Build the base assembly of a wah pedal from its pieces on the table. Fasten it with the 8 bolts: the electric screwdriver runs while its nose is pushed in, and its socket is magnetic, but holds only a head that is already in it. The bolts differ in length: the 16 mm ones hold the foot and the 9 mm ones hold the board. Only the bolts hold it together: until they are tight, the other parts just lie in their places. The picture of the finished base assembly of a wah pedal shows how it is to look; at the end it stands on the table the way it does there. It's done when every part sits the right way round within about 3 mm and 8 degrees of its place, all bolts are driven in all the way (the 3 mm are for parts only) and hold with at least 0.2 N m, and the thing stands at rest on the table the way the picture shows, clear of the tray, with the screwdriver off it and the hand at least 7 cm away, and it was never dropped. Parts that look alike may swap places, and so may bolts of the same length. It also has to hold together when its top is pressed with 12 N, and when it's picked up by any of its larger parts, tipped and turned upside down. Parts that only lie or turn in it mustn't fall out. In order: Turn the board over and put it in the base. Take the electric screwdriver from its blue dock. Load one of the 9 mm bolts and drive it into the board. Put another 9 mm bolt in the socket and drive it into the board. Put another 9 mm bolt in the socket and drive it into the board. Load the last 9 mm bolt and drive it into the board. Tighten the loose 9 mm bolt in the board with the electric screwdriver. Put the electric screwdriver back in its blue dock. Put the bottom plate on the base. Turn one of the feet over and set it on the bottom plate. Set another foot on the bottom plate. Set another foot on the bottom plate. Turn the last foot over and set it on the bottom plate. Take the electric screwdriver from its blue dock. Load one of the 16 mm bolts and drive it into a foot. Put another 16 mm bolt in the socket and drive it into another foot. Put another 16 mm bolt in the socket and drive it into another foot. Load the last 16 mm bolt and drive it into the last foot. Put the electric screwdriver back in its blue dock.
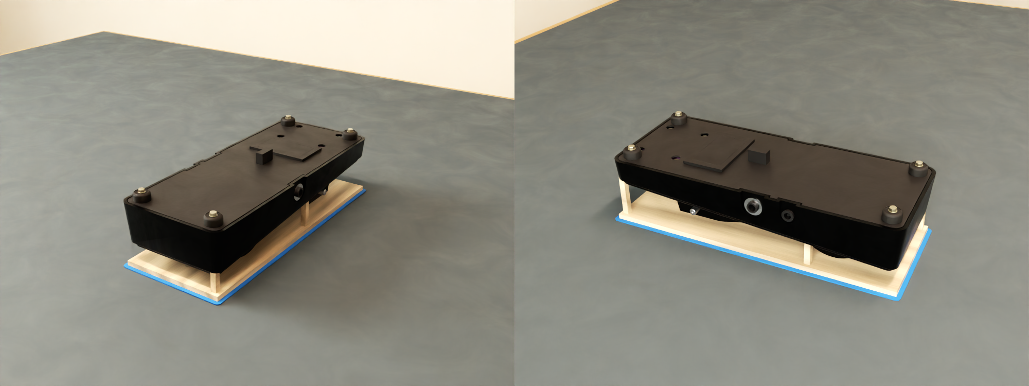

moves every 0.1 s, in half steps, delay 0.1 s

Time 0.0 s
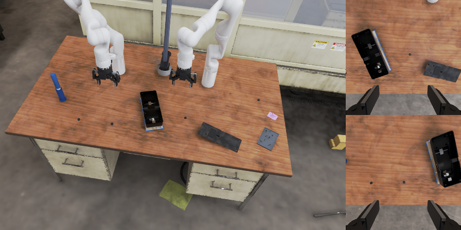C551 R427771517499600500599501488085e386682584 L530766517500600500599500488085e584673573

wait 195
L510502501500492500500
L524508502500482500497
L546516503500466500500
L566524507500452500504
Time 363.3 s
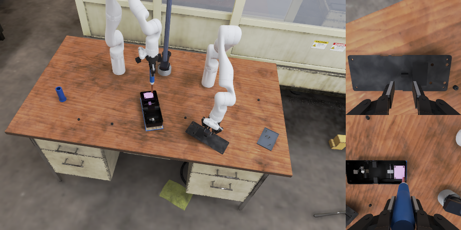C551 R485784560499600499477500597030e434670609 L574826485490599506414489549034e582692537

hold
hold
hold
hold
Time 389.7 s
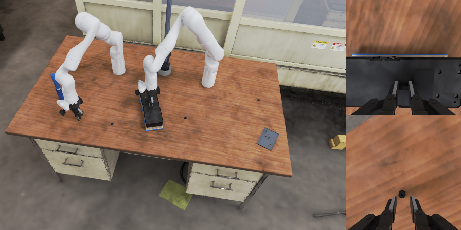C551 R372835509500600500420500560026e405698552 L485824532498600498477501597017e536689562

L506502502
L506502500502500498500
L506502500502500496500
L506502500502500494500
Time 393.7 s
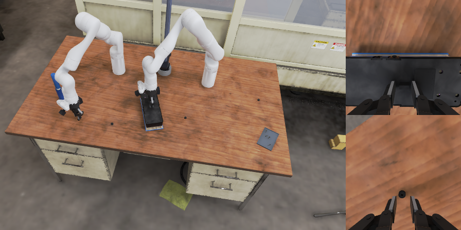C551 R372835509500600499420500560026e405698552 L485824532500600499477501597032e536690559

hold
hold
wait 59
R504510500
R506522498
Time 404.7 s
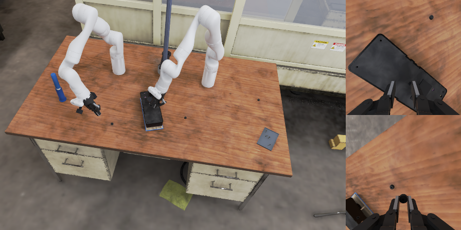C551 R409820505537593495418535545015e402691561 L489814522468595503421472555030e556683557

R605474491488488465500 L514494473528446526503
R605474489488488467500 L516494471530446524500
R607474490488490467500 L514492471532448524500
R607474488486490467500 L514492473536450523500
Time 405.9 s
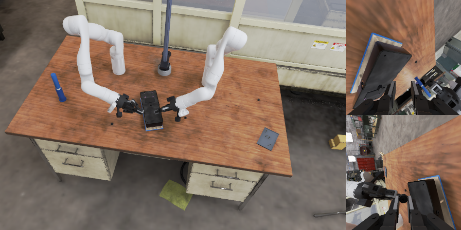C551 R476803498589544489457590509015e389704551 L498809503421561509454451426029e591697532

R557486494489498481500 L514494471553468522503
R538490497493498487500 L512492471555470520500
R522494498497500492500 L510492475553474520500
L504490476545480517495
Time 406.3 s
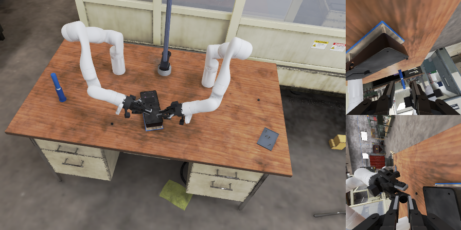C551 R485800497593535488466594504015e387709547 L501807497411545511478480404032e598706524

L491488483537484513500
L477484490527490510500
L470486498518494507500
L472488500
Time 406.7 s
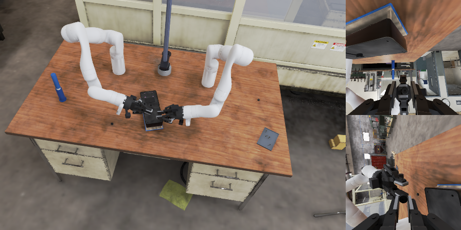C551 R485800497593534488466594504015e387710547 L498804495407535511488499401028e598711521

L480492501
L490496501
hold
hold
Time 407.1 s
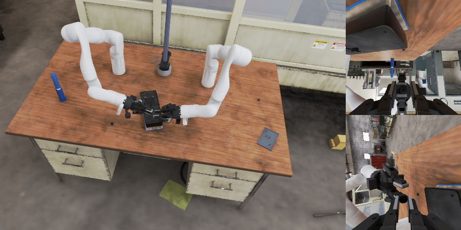C551 R485801497593534488466594504015e387710547 L495803495407535511488500401028e597711521

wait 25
L500500500500500500503
L496498500500500500503
L488498499500500500503
L482496501500500500494
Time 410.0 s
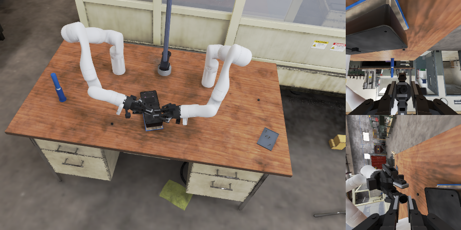C551 R485801497593534488466594504015e387710547 L495803495407535511488500401031e596711521

L482496501
L490496501
L496498500500500500506
hold
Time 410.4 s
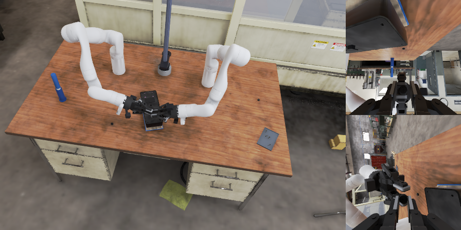C551 R485801497593534488466594504015e387710547 L492802495407535511488500401026e595710521

hold
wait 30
L500500500500500500483
hold
hold
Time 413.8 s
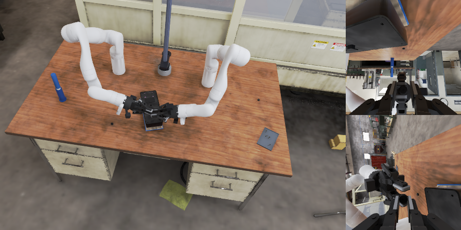C551 R485801497593534488466594504015e387710547 L492802495407535511488500401026e595710521

hold
hold
hold
L500500500500500500493
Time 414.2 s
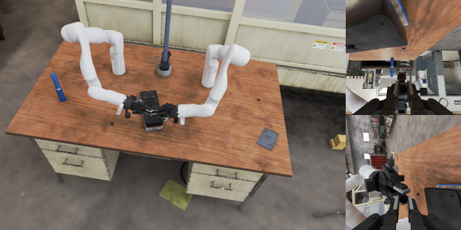C551 R485801497593534488466594504015e387710547 L492802495407535511488500401015e595710521

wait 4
R502500500500500500514
R502500500500500500512
hold
hold
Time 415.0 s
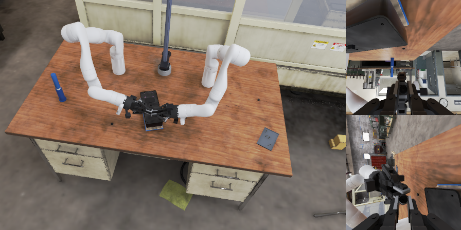C551 R485801497593534488466594504021e387710547 L492802495407535511488500401015e595710521

hold
hold
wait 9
R498500500 L502500500
R484496503 L512506499498500500500
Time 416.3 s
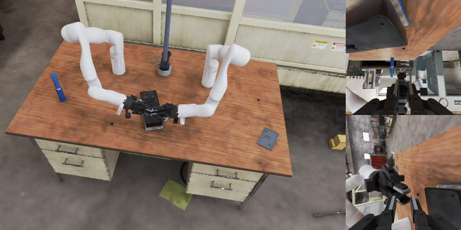C551 R485801497593534488466594504027e387710547 L492802495407535511488500401015e595710521

R466496504498498504500 L524510498492502499500
R444506504493496520500 L530514498480506499500
R429522507488492533500 L524512502468512498500
R419536508485488545500 L514512505454518497500e532502504
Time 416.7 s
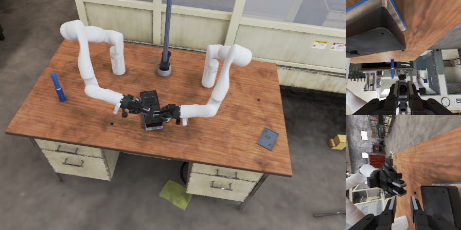C551 R477801498590542488458591500027e387703552 L496805495408536511485490402015e598711521

R417550512484484553500 L508510505444522496500e552508504
R419550510484480557500 L506510504442524496500e544506505
R417554508486478559500 L506508504440526496500
R417552508488476559500 L504508504440528496500
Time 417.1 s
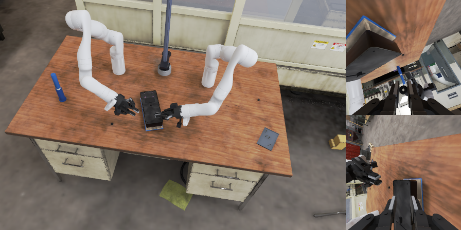C551 R459811500571570491430569483027e398694558 L498807496410543510469454417015e606711522

R421550512490474557500 L502508506440528494500
R417550510492472558500 L504508504442528494500
R417552510494470558503 L504508506442530494500
R421550506496472556500 L504508504442532494500
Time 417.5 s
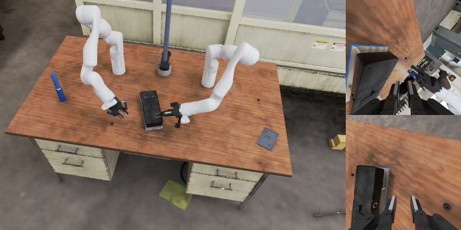C551 R444820502544590495415540467027e408691560 L498808497413549509454429447015e607710524

R429550507498474552500 L502508506444534494500
R441546506501476544495 L504508506444534494500
R451540507504480534500 L504508506446534494500
R470532502502488522500 L504506506446536494500
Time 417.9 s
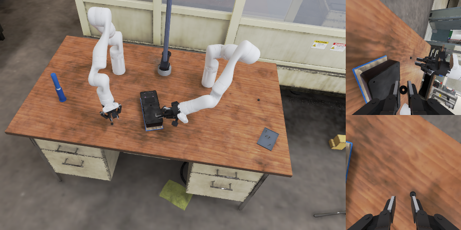C551 R428831503509600499415507448026e424693556 L499810498418557507443418498015e608708526

R486526501501494512500 L504506506446536494500
R498516502500498506500 L504508506446538494500
L504508506448540494500
L504508506450540492500
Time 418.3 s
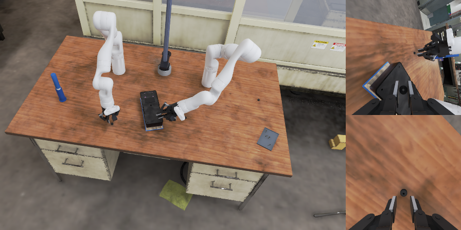C551 R425835503501600500417501445026e427695554 L500812499422563505446429544015e609707527

L504508506450540492500
L502508506450542492500
L502510506450542492500
L504510506452544493500
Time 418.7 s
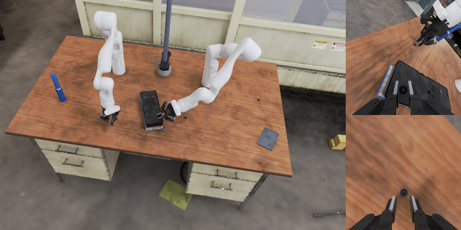C551 R425835503501600500417500445026e427695554 L501814501427568504462455580015e608706528

L504510506453544491500
L504510504457542491500
L504512504462538493500
L504520504470530494500
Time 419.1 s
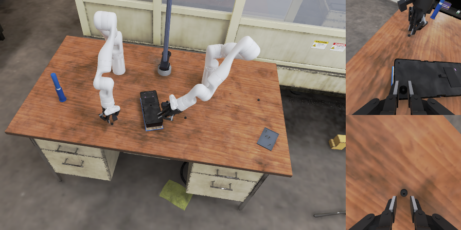C551 R425835503501600500417500445026e427695554 L501816502432573503485483597015e607705528

L504526504478524494500
L500528504488514497500
L500524500
L500516502
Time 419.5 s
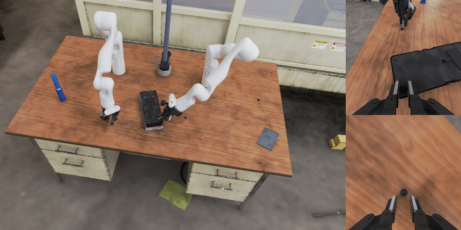C551 R425835503501600500417500445026e427695554 L502821502435576502503500600015e606708525

hold
hold
L500500498
hold
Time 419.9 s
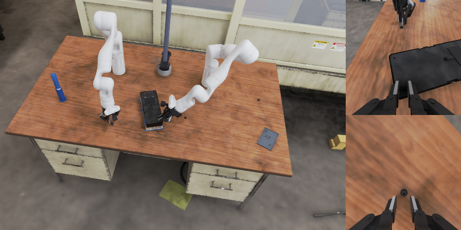C551 R425835503501600500417500445026e427695554 L502823502435576502503500600015e606708525

hold
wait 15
L500502498
L500506496
hold
